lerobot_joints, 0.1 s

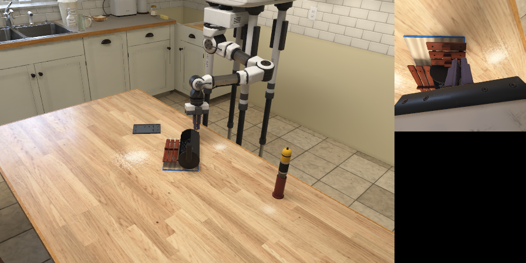R joints -96 81 100 122 110 86 90, 584 248 91, 6 11 -99, -88 47 0, 6. Torso joints 682. Base. Camera 1571 1298 891, -60 -63 -50, -74 67 4
{"j1.pos": -96.2, "j2.pos": 81.0, "j3.pos": 99.7, "j4.pos": 122.5, "j5.pos": 110.2, "j6.pos": 86.5, "j7.pos": 90.2, "grip.pos": 6, "t1.pos": 682.0, "forward.pos": 0.0, "left.pos": 0.0, "turn_left.pos": 0.0}

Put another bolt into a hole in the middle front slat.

{"j1.pos": -96.4, "j2.pos": 80.6, "j3.pos": 100.7, "j4.pos": 122.6, "j5.pos": 111.7, "j6.pos": 86.2, "j7.pos": 89.9, "grip.pos": 3, "t1.pos": 682.0, "forward.pos": 0.0, "left.pos": 0.0, "turn_left.pos": 0.0}
